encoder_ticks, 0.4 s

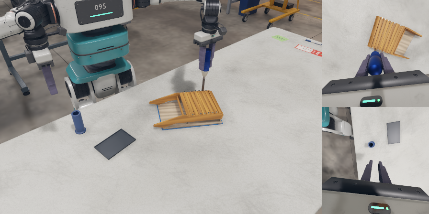R joints 85 65 -65 121 -81 109 -33, 369 -289 271, 0 0 -100, 100 0 0, 22. L joints 89 69 -84 106 -89 95 -138, 434 360 205, 1 0 -100, 9 -100 0, 37. Torso joints 371. Base. Camera 1226 -339 809, -67 39 -63, 51 86 0
3013,2792,1312,3426,1125,3283,1669,22,3066,2833,1091,3253,1034,3124,479,37,371,0,0,2048

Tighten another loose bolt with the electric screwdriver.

3012,2793,1312,3427,1125,3282,1668,22,3078,2826,1099,3245,1042,3143,479,27,372,0,0,2048
